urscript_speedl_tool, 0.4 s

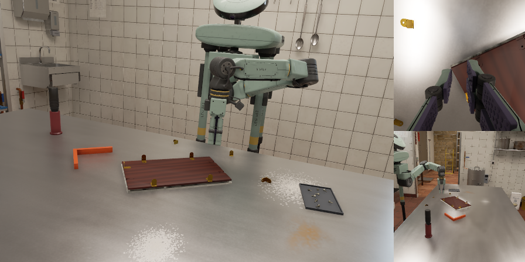R 88 313 966, -1 100 -2, -12 -2 -99, 20. Base. Camera 403, 2 29 96, 100 -8 0

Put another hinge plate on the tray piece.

speedl(in_tool([0.088, -0.142, 0.030, 0.01, 0.01, 0.27]), a=5)
rq_move(213)
set_base([0.000, 0.000, 0.000])
